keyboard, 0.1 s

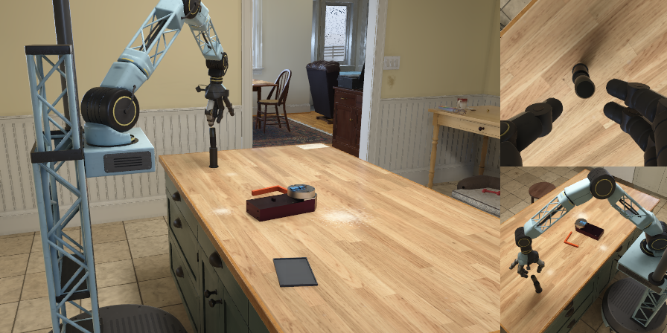R -165 372 2178, -5 100 6, 40 -4 92, 50, tips 0 -38 176, 30 35 178, 0 35 178, -30 124 157. Camera 1362, 0 26 96, 100 0 0

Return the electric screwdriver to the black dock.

esc
